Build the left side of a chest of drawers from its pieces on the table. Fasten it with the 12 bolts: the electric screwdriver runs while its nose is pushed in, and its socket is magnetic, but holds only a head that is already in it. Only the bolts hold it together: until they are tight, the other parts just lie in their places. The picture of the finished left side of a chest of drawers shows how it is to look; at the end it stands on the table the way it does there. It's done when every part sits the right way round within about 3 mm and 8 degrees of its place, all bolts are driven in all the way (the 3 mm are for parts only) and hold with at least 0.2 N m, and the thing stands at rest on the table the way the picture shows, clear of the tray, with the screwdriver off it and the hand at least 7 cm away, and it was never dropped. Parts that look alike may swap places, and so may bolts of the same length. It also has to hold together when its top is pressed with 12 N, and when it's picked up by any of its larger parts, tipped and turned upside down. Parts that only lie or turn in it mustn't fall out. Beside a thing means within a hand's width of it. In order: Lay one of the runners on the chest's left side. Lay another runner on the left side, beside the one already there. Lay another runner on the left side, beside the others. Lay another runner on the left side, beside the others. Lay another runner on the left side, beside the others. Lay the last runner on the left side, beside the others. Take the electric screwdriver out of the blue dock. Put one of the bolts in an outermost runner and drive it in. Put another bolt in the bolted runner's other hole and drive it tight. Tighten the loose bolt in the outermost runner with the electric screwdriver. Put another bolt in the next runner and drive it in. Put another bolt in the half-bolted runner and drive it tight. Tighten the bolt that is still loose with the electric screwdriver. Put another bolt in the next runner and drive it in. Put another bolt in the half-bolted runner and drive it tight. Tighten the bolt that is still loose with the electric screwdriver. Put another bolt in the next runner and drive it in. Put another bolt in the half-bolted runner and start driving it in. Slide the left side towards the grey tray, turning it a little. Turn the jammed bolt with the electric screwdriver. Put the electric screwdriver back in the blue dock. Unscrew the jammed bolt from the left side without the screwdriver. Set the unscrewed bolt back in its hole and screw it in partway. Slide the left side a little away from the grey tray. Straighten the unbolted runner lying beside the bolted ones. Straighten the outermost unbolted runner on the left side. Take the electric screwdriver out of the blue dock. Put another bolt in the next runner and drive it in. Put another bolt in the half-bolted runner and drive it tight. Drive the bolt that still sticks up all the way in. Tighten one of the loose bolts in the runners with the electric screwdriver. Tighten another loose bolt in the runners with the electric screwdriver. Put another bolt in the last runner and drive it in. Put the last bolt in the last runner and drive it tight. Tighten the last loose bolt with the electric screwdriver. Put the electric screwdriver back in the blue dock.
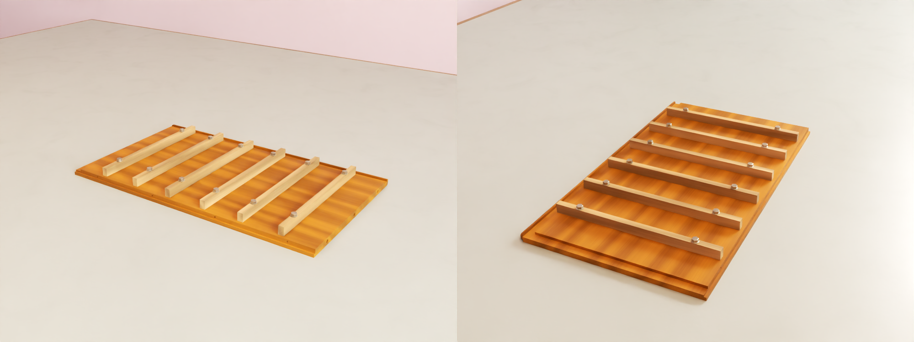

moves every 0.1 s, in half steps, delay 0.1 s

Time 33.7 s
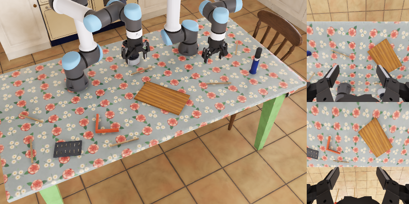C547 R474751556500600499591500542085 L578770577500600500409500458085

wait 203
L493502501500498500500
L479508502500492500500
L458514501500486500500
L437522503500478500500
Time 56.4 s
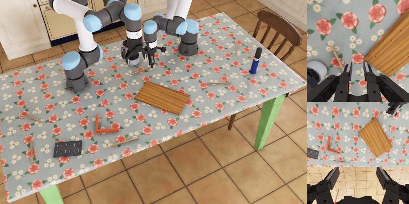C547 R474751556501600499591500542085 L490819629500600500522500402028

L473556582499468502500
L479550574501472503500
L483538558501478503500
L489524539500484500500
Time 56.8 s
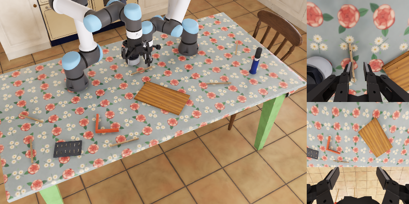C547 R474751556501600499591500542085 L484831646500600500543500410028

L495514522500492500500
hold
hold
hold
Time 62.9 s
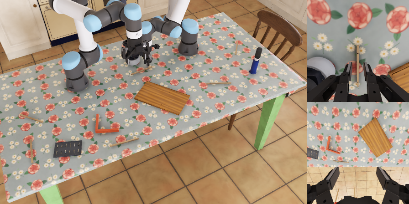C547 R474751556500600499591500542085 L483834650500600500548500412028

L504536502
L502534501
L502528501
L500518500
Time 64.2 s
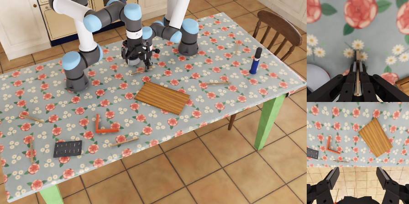C547 R474751556500600499591500542085 L484843651500600500548500412005

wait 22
L500496500
L500484500
L501468498
L502448496500496500500
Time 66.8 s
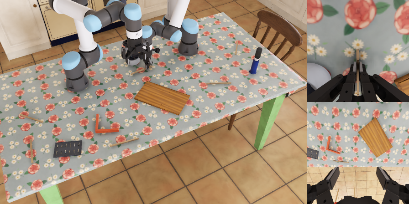C547 R474751556500600499591500542085 L484841651500600500548500412005

L507434484500492500500
L519434458503484499500
L527448433503478499500
L534472417501476498500
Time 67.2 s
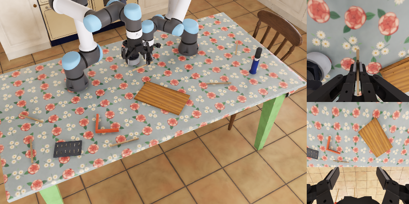C547 R474751556501600499591500542085 L487827644499600500556501417005

L539490406499472497500
L540498404500470500500
L541496402498470499500
L539496401498470499500
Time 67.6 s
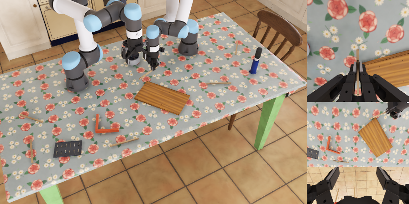C547 R474751556500600499591500542085 L495825624499600501572501431005

L539498401498470499500
L539500401498474499500
L537510407498476499500
L531534424498482499500
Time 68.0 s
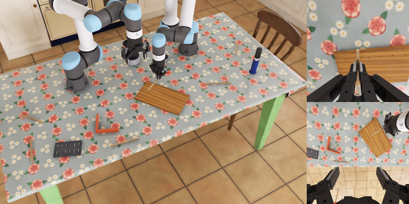C547 R474751556500600499591500542085 L504824602499600500585501447005

L522552446498488499500
L510556472
L501548492
L499534502
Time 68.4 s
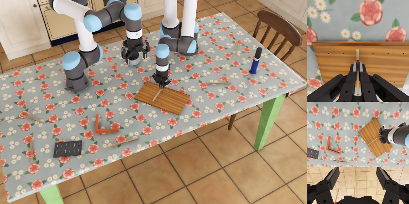C547 R474751556500600499591500542085 L508835592500600501589501454005

L499522502
hold
hold
hold
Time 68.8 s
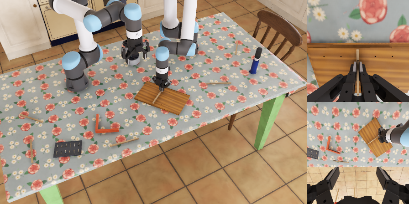C547 R474751556500600499591500542085 L508839592500600500589500454005

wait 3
L500502500500498500500
hold
L500500500
hold
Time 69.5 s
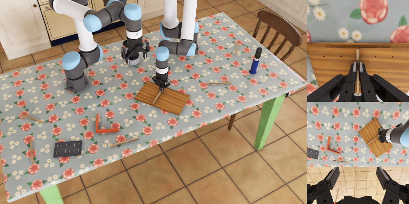C547 R474751556500600499591500542085 L508839592500600500589500455005

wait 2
L500504500
L502506501500502500500
L501508503
L501506503
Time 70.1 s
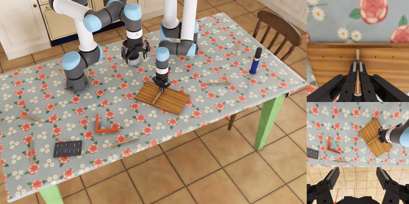C547 R474751556500600499591500542085 L508839592500600500589500454005

L502506501
hold
L500504500
hold
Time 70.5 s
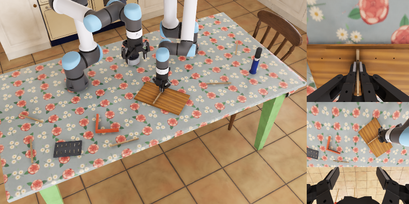C547 R474751556500600499591500542085 L508841593500600500589500454005

L500504500
hold
L500502500
L498502499
hold
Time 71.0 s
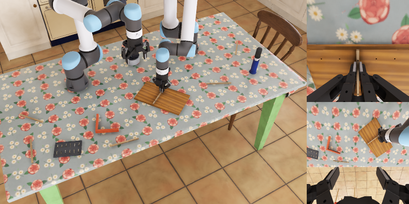C547 R474751556500600499591500542085 L508841593500600500589500454005

L500502500
hold
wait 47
R498506495 L500502500500500500514
R495516487 L500502500500500500510
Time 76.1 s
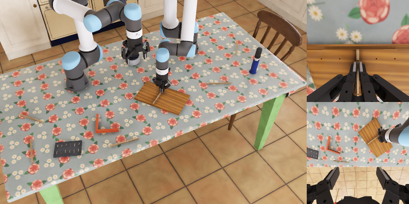C547 R474751556500600499591500542085 L508841593500600500589500454005

R492530474500504500460
R488546462500510500460
R485560450500520500460 L500494500
R481570444500534500500 L500480500
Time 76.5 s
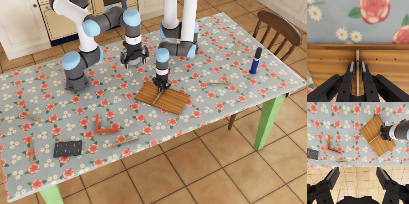C547 R472757551500600499592500538085 L508842593500600500589500454016

R478572440498542499500 L504460500500502500512
R478572440498548499500 L510440502500506500500
R478568445497550501464 L528434506500512500500
R480566445497552501500 L558442512500518500500
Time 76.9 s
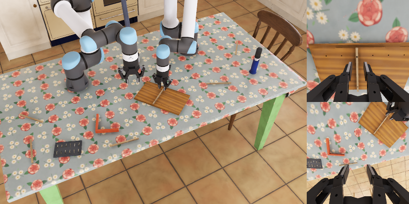C547 R468773538501600500600499509045 L509833593499600500588500452027

R480564445498554499500 L582458517502524501500
R480564445498556499500 L596478520503530499500
R482564446498556499500 L600490520501532498500
R482564446500556500500 L603496519501534498500
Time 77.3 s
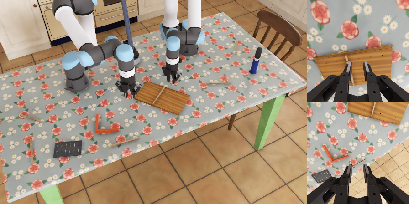C547 R464787526500600500595500469028 L525824596499600499578500437028

R480566445499556502500 L603498519501536498500
R480566445497554501500 L602500521501538498500
R481566444498554499500 L600500520501538498500
R481570444498552499500 L602500521501538498500
